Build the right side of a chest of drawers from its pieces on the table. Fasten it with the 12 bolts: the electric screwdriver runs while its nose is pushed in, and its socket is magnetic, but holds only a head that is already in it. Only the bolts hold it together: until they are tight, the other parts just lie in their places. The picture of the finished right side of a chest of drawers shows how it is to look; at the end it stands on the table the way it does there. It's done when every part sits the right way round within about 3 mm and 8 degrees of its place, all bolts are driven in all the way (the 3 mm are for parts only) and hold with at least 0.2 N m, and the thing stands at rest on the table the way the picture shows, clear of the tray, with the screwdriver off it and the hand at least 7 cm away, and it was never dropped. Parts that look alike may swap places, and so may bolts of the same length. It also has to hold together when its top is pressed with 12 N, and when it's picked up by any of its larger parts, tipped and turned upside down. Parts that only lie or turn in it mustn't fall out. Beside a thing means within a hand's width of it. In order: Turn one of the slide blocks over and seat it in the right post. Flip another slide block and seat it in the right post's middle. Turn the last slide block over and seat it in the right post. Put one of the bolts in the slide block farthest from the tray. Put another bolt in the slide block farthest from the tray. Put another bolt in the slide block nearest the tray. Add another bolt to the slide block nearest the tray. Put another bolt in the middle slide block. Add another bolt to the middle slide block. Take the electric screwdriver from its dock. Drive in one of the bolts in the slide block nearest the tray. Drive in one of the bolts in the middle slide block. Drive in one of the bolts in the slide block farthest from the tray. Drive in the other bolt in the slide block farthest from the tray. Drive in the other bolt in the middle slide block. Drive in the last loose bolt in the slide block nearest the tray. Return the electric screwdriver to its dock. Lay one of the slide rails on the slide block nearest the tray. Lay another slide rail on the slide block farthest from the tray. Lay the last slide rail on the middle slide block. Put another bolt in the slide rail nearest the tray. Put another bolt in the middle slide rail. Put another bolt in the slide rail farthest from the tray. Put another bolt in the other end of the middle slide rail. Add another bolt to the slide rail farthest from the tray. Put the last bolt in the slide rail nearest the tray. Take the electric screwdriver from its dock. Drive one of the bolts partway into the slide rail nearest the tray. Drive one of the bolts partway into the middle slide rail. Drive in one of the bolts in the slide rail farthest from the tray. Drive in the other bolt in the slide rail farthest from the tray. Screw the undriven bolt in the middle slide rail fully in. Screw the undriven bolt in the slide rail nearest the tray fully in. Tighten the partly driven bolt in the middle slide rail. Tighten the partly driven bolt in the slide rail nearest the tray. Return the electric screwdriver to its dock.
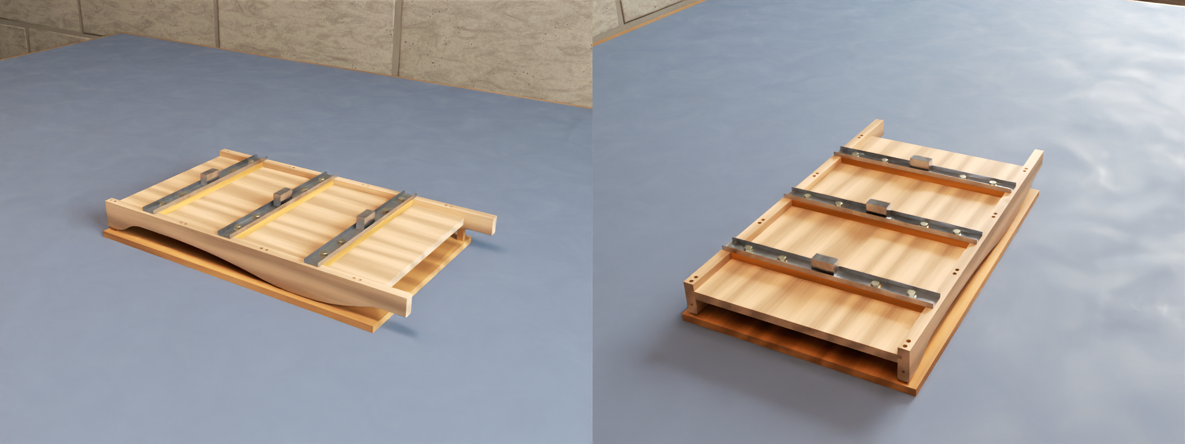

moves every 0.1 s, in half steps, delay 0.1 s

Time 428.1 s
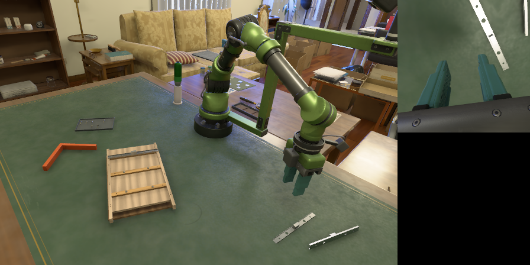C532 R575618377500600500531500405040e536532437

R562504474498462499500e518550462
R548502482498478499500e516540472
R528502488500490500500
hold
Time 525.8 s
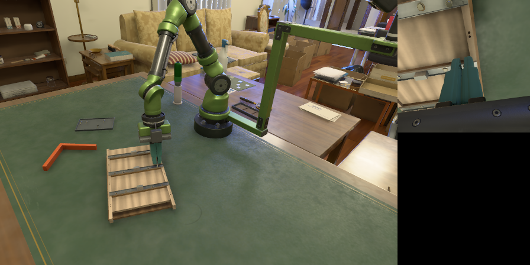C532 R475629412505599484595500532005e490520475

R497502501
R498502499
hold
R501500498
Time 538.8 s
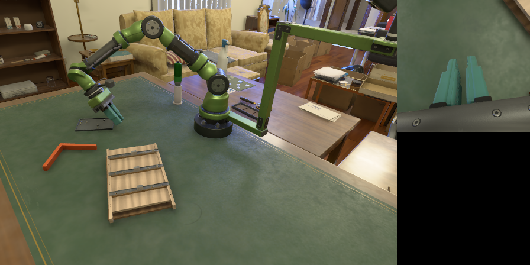C532 R430626467558581491486500401013e463541487

R461506535493550480500
R462506533491550481500
R460508532489550484500
R458508531488550486500
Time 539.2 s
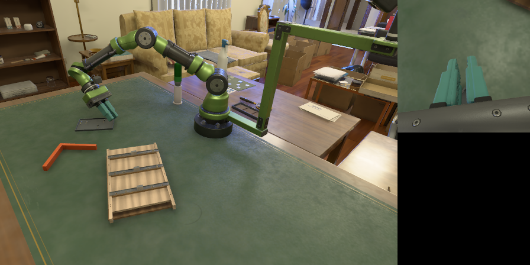C532 R422627475562570464450500414013e456552496

R457508533488548486500
R456508535485548486500e490546533
R456508535484550488500e490542524
R455508534483550490500e492538521
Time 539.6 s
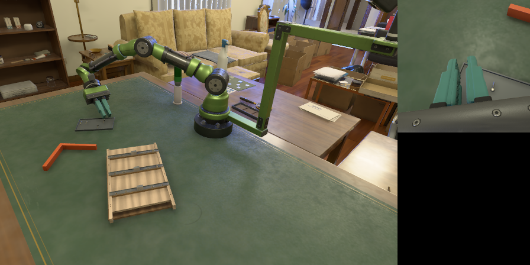C532 R412629483550559436421500438013e453562506

R454510535483548493500e495540520
R455512536484542495500e494542518
R464510530489530496500
R475508523494516499500
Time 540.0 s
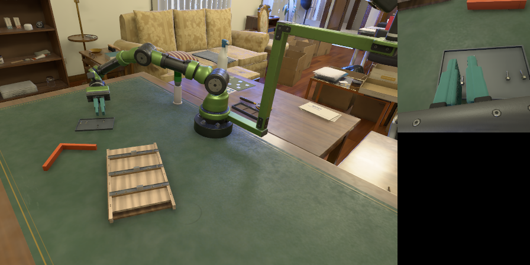C532 R402631491527546416405500469013e451572510

R487506513497506501500e497520505
R495502504
R498500499500500500500
R500500500
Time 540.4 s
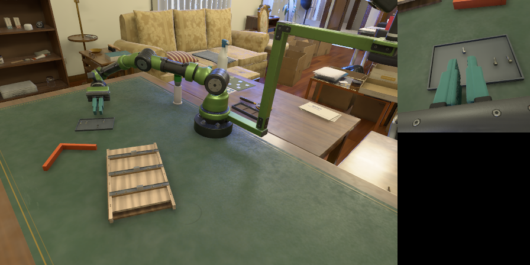C532 R399632494521543412403500476013e451577512

hold
hold
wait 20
R501500494
R504500486500498500500
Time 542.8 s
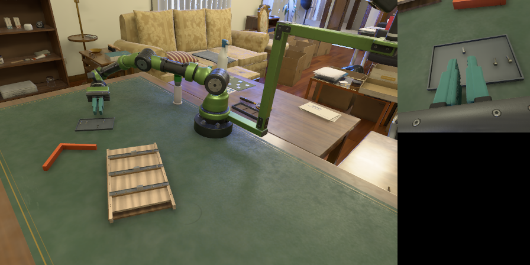C532 R399632494521543412403500477013e451577512

R506504474500496500500
R510508459500494500500
R511510453
R511512458500496500500
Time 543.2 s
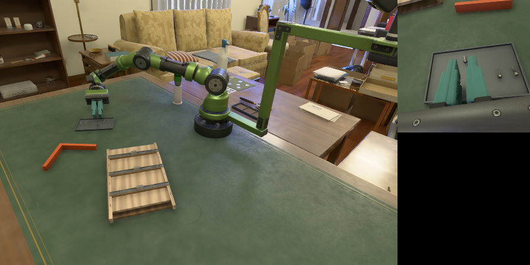C532 R400633488523543413403500474013e450574508

R509516468
R508518479
R503514490
R500508496
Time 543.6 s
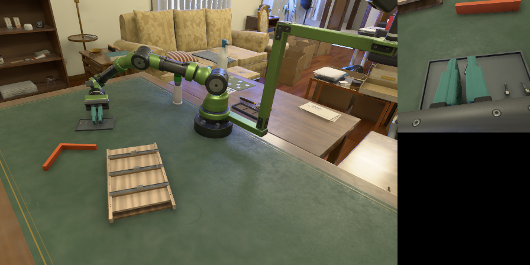C532 R402637480525543413404500472013e450572503

R500506500
hold
R500500500
hold
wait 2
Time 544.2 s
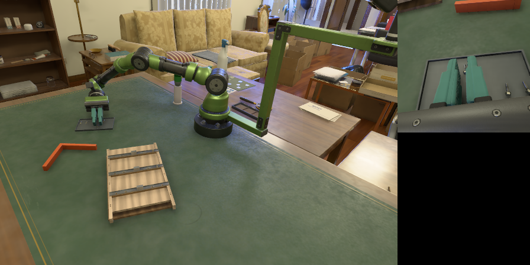C532 R402637480525543413404500472013e450573503

hold
hold
hold
hold
hold
hold
hold
hold
hold
R500500500500500500487
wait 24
R500498500
R501492498
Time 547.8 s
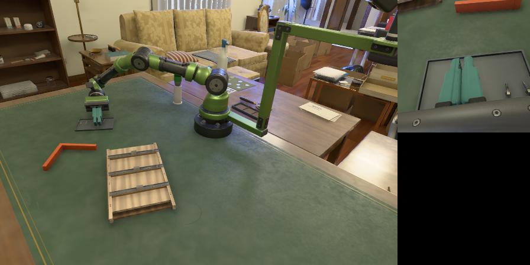C532 R402637480525543413404500472005e450573503

R505482491502500501500
R511470477506500501500
R518460457512500503500
R528458437522498506500
